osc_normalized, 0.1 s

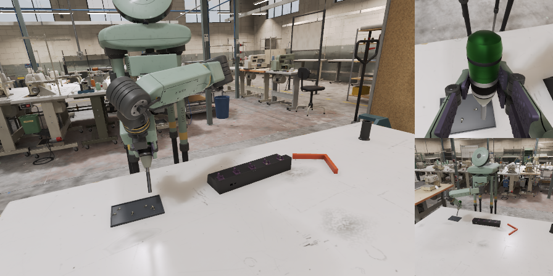R 591 -132 164, -64 14 -76, 20 98 1, 37. Base. Camera 1264 -204 429, -87 36 -34, 40 92 -6

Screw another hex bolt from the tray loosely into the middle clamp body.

[-0.002, -0.004, -0.025, 0.000, 0.000, 0.000, 0.66, 0.000, 0.000, 0.000]
